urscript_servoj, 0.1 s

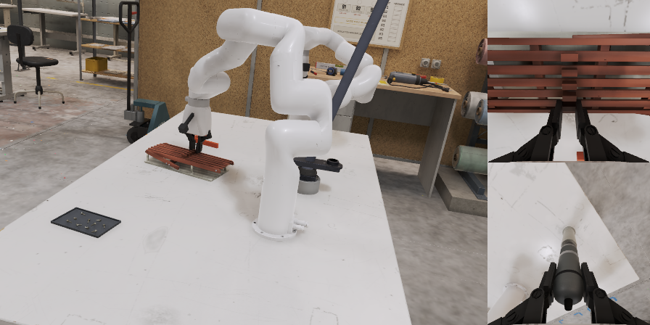R joints 24 -82 -63 121 -68 108 11, 126 -742 219, 0 0 -100, -64 -77 -1, 35. L joints 63 22 -16 116 8 44 118, 412 -53 75, 0 1 -100, 97 -24 0, 19. Camera -16 1429 593, 15 -93 -35, -97 -20 10
servoj([0.4219, -1.4373, -1.0958, 2.1182, -1.1922, 1.8922, 0.1871]) # right
rq_move(154) # right
servoj([1.0988, 0.3904, -0.2838, 2.0170, 0.1435, 0.7626, 2.0579]) # left
rq_move(200) # left

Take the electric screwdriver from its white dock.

rq_move(198) # right
servoj([1.0989, 0.3913, -0.2832, 2.0166, 0.1442, 0.7603, 2.0576]) # left
rq_move(169) # left
